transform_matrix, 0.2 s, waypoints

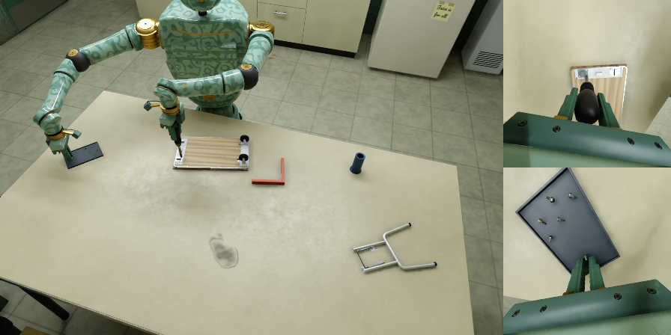R 527 -559 777, 0 -1 -100, 97 23 0, 9. L 513 -83 916, 0 -1 -100, -97 26 0, 34. Base. Camera 1477 246 1854, -65 -2 -76, -4 100 1
right matrix: -0.232 0.973 0.000 0.527 0.973 0.232 -0.006 -0.559 -0.006 -0.001 -1.000 0.777; gripper: 0.009
left matrix: -0.262 -0.965 -0.003 0.513 -0.965 0.262 -0.010 -0.083 0.010 0.000 -1.000 0.916; gripper: 0.034
base: 0.000 0.000 0.000

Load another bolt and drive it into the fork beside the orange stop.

right matrix: -0.231 0.973 0.001 0.527 0.973 0.231 -0.007 -0.558 -0.007 -0.001 -1.000 0.775; gripper: 0.010
left matrix: -0.262 -0.965 0.000 0.513 -0.965 0.262 -0.011 -0.083 0.011 -0.003 -1.000 0.917; gripper: 0.024
